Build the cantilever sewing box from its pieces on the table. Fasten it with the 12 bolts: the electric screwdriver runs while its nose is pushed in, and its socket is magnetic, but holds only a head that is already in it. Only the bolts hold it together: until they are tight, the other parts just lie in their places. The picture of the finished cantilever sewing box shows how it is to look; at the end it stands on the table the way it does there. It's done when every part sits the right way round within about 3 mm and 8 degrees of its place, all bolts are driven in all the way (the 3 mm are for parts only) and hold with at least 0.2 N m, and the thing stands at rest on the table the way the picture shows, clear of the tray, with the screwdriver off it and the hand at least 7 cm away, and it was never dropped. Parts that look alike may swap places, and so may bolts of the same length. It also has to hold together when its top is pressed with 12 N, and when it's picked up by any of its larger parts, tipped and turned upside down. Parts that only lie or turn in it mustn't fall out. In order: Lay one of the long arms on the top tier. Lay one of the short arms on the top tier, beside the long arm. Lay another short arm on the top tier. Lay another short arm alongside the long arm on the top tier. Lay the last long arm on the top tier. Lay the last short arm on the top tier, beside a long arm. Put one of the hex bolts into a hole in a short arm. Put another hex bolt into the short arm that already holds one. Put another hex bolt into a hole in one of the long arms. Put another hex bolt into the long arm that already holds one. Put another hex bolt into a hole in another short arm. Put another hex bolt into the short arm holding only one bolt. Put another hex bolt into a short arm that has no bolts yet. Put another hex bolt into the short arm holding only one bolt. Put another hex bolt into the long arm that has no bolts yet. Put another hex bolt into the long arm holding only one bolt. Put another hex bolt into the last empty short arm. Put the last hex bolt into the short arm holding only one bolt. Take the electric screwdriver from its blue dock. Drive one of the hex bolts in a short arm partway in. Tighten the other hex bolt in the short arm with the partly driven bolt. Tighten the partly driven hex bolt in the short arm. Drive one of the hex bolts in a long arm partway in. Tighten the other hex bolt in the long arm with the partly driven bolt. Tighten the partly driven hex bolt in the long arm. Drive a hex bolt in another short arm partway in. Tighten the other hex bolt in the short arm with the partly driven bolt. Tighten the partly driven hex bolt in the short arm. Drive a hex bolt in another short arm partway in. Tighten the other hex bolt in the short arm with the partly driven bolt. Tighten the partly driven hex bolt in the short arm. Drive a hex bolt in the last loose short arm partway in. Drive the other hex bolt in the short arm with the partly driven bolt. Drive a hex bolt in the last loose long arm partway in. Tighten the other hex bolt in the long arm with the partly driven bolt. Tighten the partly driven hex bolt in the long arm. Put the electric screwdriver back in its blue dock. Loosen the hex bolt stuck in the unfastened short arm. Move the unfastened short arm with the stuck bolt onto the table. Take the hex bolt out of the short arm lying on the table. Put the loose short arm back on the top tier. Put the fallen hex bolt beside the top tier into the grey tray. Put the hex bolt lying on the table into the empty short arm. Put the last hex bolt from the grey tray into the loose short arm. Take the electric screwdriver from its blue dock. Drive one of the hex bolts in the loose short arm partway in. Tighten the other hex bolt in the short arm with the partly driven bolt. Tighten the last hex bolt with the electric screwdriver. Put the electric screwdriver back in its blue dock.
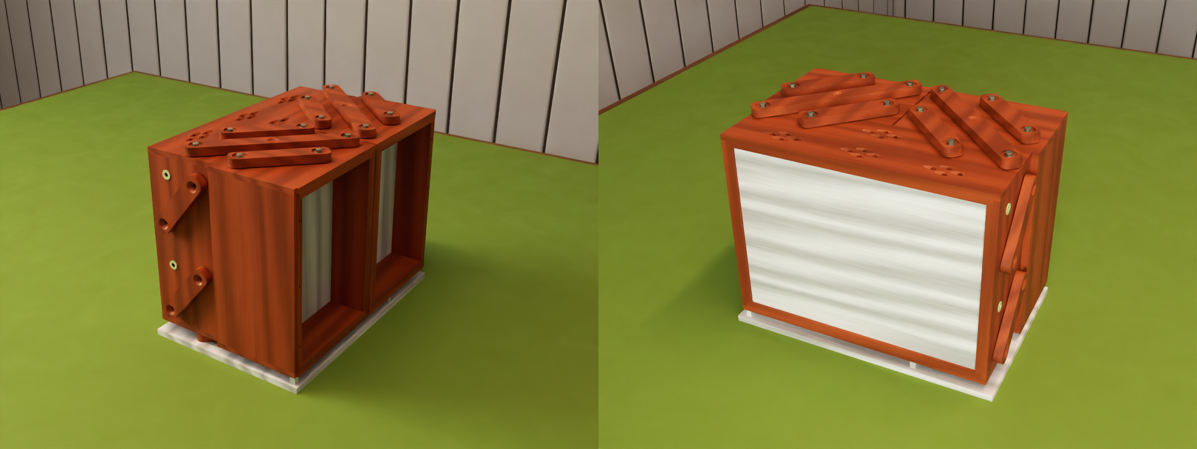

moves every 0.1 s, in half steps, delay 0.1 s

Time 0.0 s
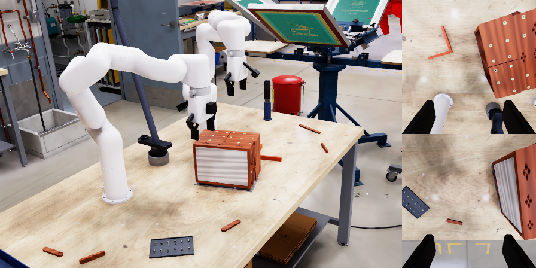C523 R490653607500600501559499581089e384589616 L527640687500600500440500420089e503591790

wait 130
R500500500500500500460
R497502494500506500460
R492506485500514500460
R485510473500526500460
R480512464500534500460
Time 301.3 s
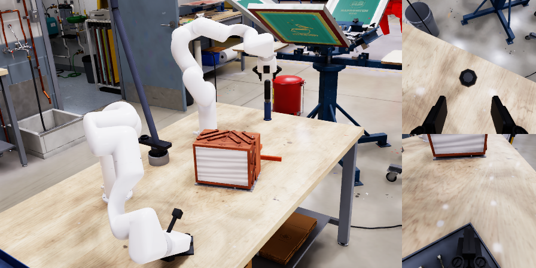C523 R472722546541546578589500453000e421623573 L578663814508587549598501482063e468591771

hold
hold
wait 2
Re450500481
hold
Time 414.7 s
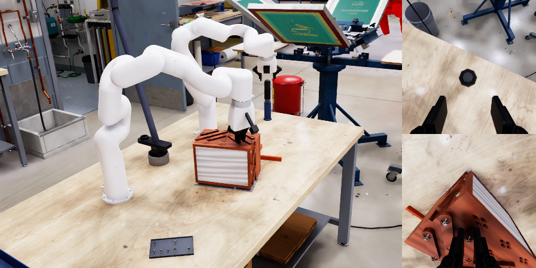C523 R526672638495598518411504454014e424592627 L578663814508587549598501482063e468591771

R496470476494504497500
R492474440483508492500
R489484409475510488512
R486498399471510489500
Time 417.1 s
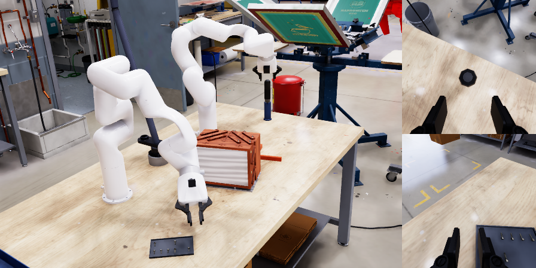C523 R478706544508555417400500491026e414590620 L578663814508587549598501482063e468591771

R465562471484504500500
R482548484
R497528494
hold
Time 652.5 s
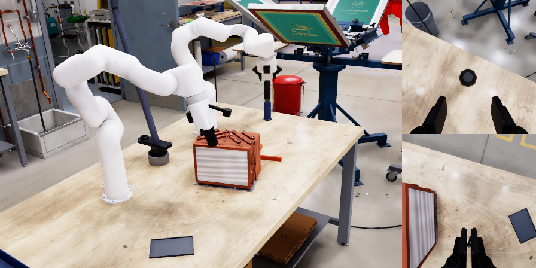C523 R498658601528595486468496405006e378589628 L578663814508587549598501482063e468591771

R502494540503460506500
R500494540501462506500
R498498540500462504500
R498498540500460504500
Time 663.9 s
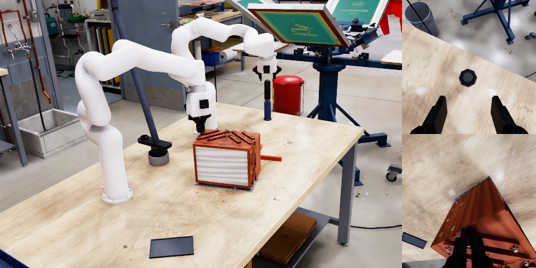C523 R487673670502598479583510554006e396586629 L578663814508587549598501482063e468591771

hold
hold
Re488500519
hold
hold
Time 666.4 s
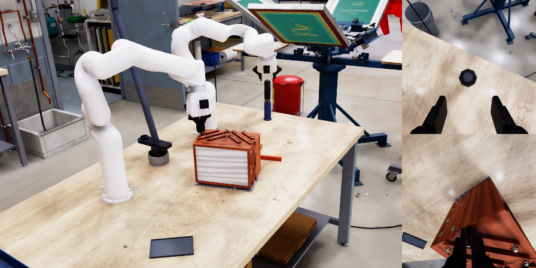C523 R487673670502598479583510554008e395586632 L578663814508587549598501482063e468591771

hold
hold
hold
hold
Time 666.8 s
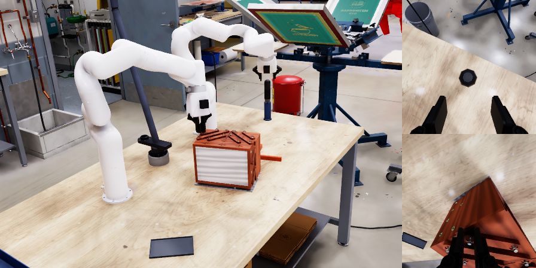C523 R487673670502598479583510554014e395586632 L578663814508587549598501482063e468591771

R500498500
R500494500
R500486498
R497476494
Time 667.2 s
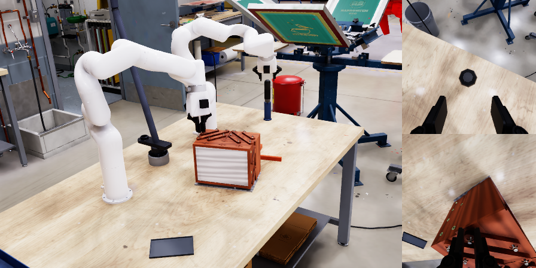C523 R486673670502598479583510554014e395586632 L578663814508587549598501482063e468591771

R494472482500504500500
R481472452502510500500
R470478418504516500520
R464480399506520499500
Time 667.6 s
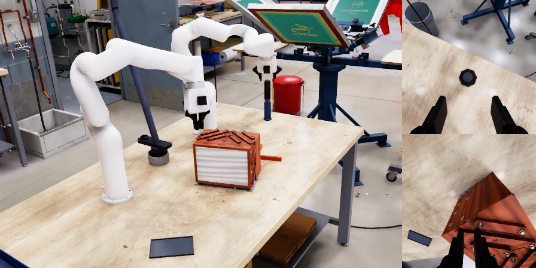C523 R484667664502598480586509551014e391587630 L578663814508587549598501482063e468591771

R462486397506522501500
R462486395506522501500
R462490399506522501500
R462488395506522499500
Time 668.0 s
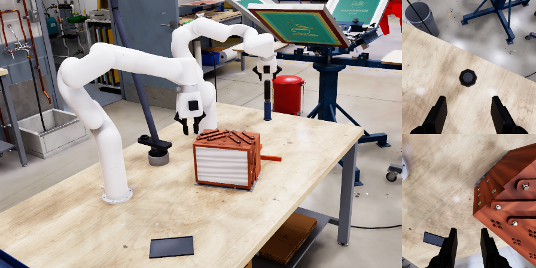C523 R476664643499599484592507538034e377589623 L578663814508587549598501482063e468591771

R464492397504522500500
R464490395504522500500
R461490391504522500500
R464490393506522499500
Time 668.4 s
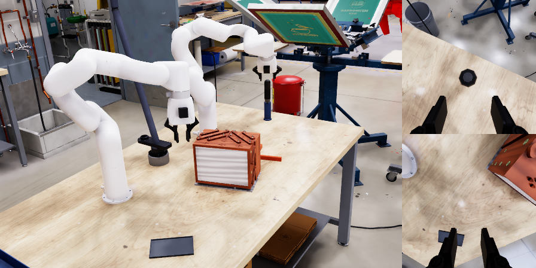C523 R469662621498599489597505523034e365594621 L578663814508587549598501482063e468591771

R464494397506522499500e472514501
R462494393504522500500
R462492395504522498500
R464492393504522498500
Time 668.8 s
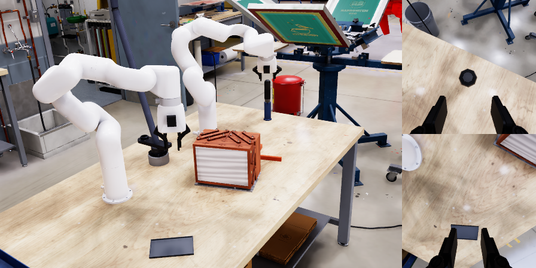C523 R461661599497600493600503508034e358597622 L578663814508587549598501482063e468591771

R464492393504522498500
R464492393504522498500
R462494395504522498500
R464494395504522498500
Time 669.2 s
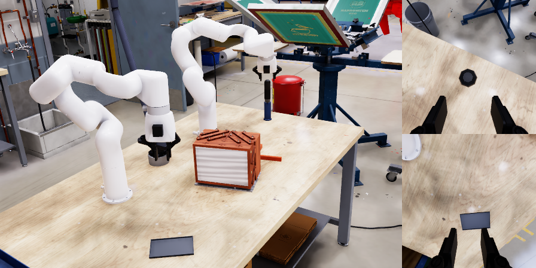C523 R454659577499600497600501493034e357597624 L578663814508587549598501482063e468591771

R466496401504520498500
R474496422502516498500
R483498445500512498500
R491498473
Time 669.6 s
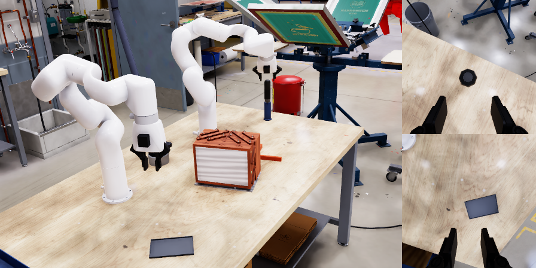C523 R447658559500600500598500479034e362595624 L578663814508587549598501482063e468591771

hold
R500500500
R500500500500500500500
hold
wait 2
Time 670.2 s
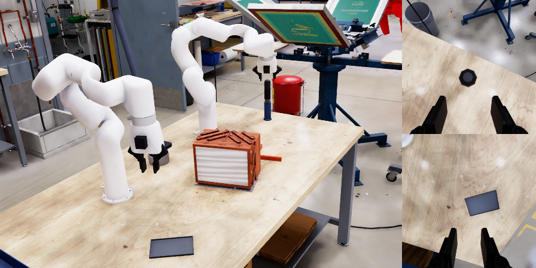C523 R447658557501600500598500478034e363594624 L578663814508587549598501482063e468591771

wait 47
L500506504500500500490
L501522514
L502542526
L504558538
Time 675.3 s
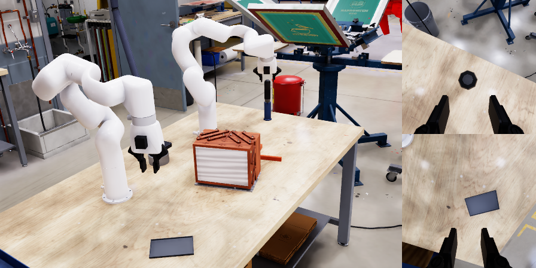C523 R447658557501600500598500478034e363594624 L579665816508587549598501482052e469591771

L504560538
L503558536
L505546528
L502532518
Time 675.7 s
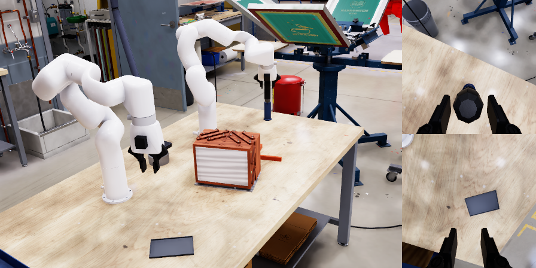C523 R447658557501600500598500478034e363594624 L580677823507587549598502482053e476588771

L503518512
hold
L500502502
hold
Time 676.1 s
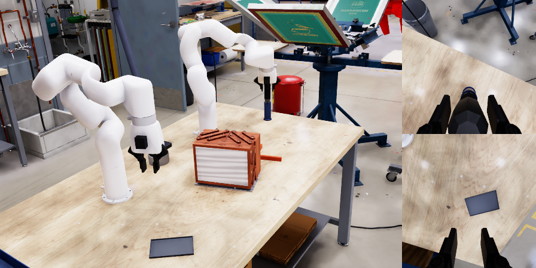C523 R447658557501600500598500478034e363594624 L580680826508587550598501482053e480588771

L500500500500500500460
L500498500500500500460
L500500500500500500460
hold
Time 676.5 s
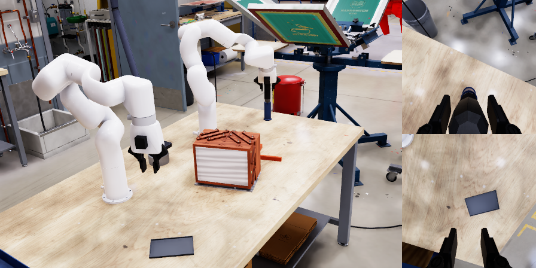C523 R447658557501600500598500478034e363594624 L580680826508587550598501482050e480588771

L500500500500500500460
L500500500500500500463
hold
hold
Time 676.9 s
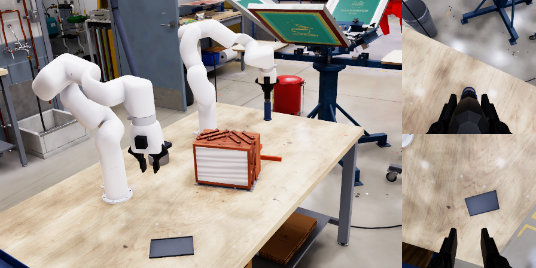C523 R447658557501600500598500478034e363594624 L580681826508587550598501482035e480588771

hold
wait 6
L500494500
L500484500
L500468500
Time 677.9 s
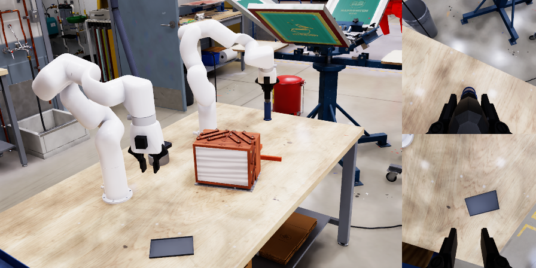C523 R447658557500600500598500478034e363594624 L580681826508586550598501482035e480588771

L502452500
L504434498
L502416498
L502402500
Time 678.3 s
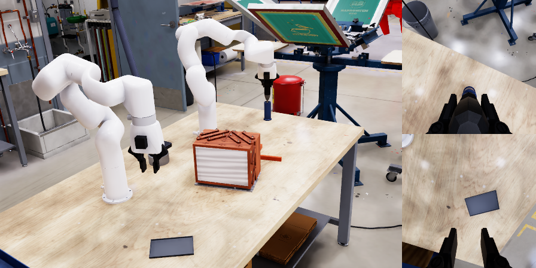C523 R447658557500600500598500478034e363594624 L580673825508587549598501482035e476589771

L500400500
L502416500
L502436500
L500460500
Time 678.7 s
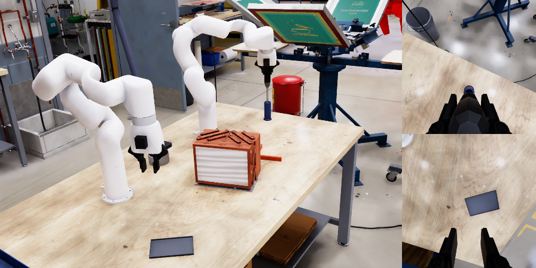C523 R447658557501600500598500478034e363594624 L580654825508587549598501482035e470590772

hold
hold
hold
hold
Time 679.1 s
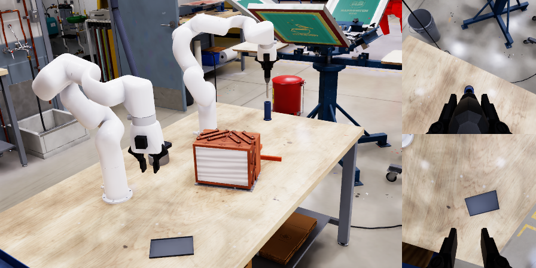C523 R447658557501600500598500478034e363594624 L580649825508587549598501482035e470590772

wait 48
L498492482500504500500
L496484458500512500500
L493474428500520500500
L487470411500524500500
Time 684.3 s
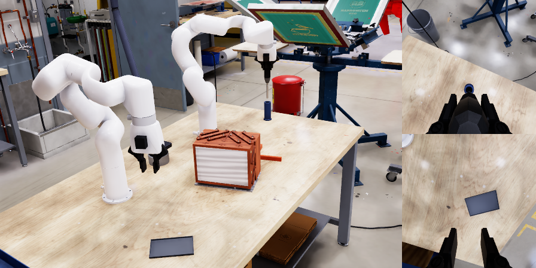C523 R447658557500600500598500478034e363594624 L579648821510587549598501478035e467591772

L486468397500526500500
L484466391500528500500
L482468393500528500500
L482464395500528500500
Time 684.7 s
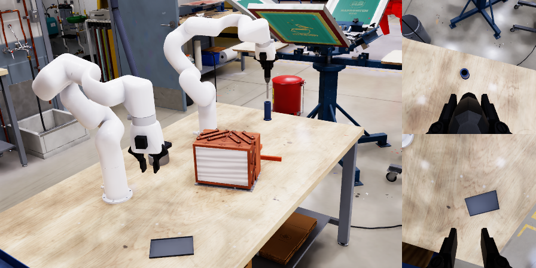C523 R447658557500600500598500478034e363594624 L576642801519586547592501461035e457596774

L482466393500528502500
L482468395500528502500e483514514
L482470395500528500500
L482468393500530500500
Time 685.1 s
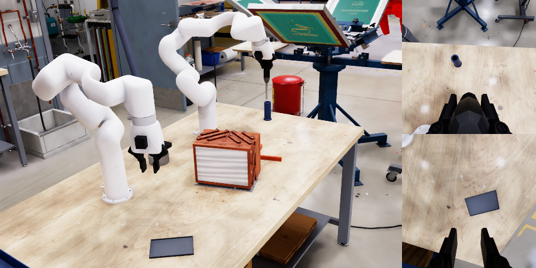C523 R447658557500600500598500478034e363594624 L572636780528586542582502443035e452600778

L480472393498530500500
L478472394498530500500
L476472396500528500500
L474472392500530500500
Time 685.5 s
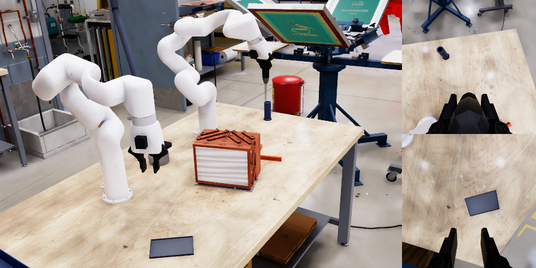C523 R447658557500600500598500478034e363594624 L568630758536586535569501427035e452601782

L474474396500530500500
L472476392500530500500e516490502
L472478394500530500500
L467478391500530500500
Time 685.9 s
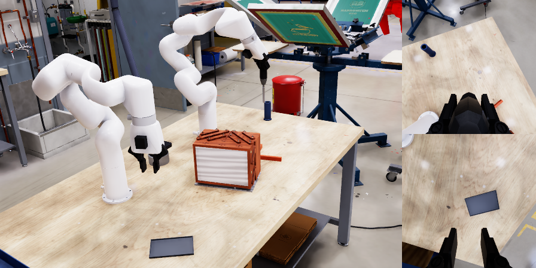C523 R447658557500600500598500478034e363594624 L562625737543586527552501414035e455600784

L468478395498530500500
L464482393500532500500
L462484395500532500500
L460486395500532500500e523484486
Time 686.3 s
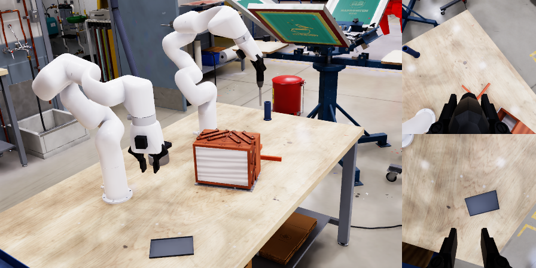C523 R447658557500600500598500478034e363594624 L555622715548586517532501405035e460597784

L458488396498530500500
L452492398500530500500
L448496398500532500500
L444498401500532500500
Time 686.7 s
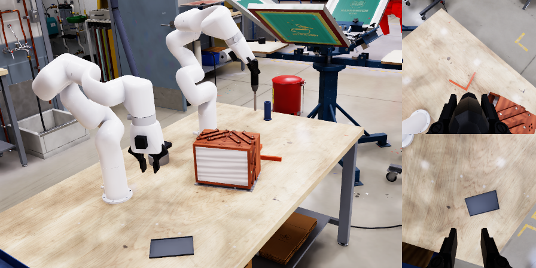C523 R447658557500600500598500478034e363594624 L547620694550586507511502401035e465593780

L445500405498532500500
L445504405498532500500
L445506405500532498500
L440508403500532498500
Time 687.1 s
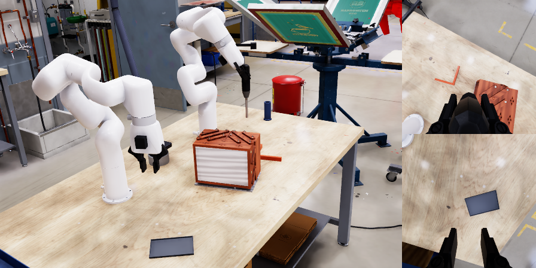C523 R447658557500600500598500478034e363594624 L535620674550586495488501401035e472590776

L441512407500530500500
L441518405498532500500
L448530415500528500500
L453536424498526500500
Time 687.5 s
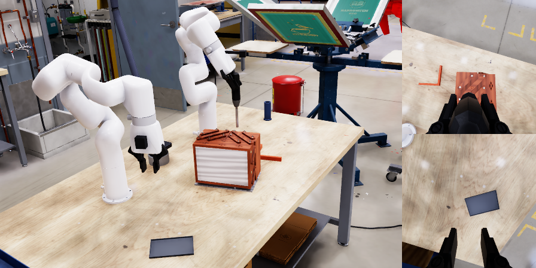C523 R447658557500600500598500478034e363594624 L523623654548586484466502406035e479588769

L471540451500516500500
L488536477498508500500
L497522494
hold
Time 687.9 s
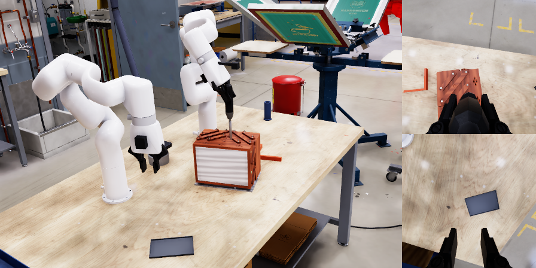C523 R447658557501600500598500478034e363594624 L516631643546586478455502411035e483587764

hold
hold
hold
hold
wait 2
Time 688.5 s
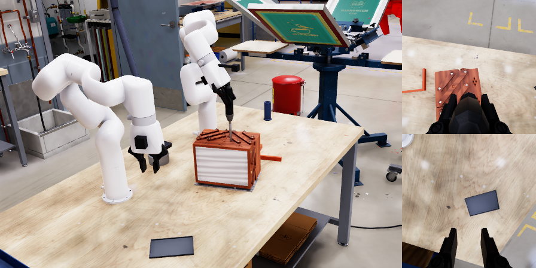C523 R446658557501600500598500478034e363594624 L516632643546586478455501411035e483587764

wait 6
L498500502
L498504502
L500506502
L500506502
L500504502
